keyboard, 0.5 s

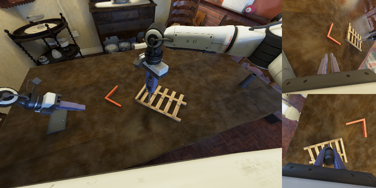R 48 416 357, 1 100 0, -60 1 80, 29. L -315 491 282, 56 77 29, 81 -58 -2, 12. Base. Head -7 53. Camera 602, 0 80 61, 100 0 0

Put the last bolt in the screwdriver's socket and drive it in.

R> d1 f18 w1 x29 L> a62 f15 s8 k21 q26 j6 z4
